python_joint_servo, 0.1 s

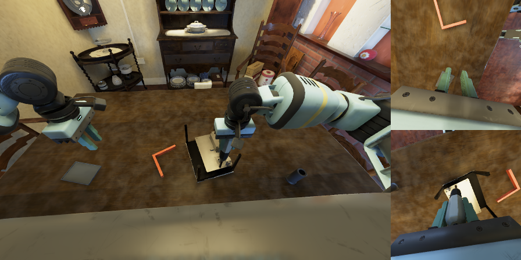R joints 100 38 -84 119 -93 94 -99, 391 -135 238, -1 1 -100, 0 100 1, 33. L joints 105 64 -81 121 94 -97 147, 398 301 291, 0 0 -100, -100 0 0, 24. Torso joints 477. Base. Camera 141 -5 633, 64 -4 -77, -6 -100 0
right.servo_j([1.741, 0.666, -1.464, 2.082, -1.632, 1.637, -1.736])
right.gripper.move(0.033)
left.servo_j([1.841, 1.124, -1.406, 2.115, 1.635, -1.698, 2.568])
left.gripper.move(0.024)
torso.move(0.477)
base.move(0.000, 0.000, 0.000)

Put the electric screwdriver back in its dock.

right.servo_j([1.751, 0.666, -1.456, 2.085, -1.618, 1.649, -1.732])
right.gripper.move(0.023)
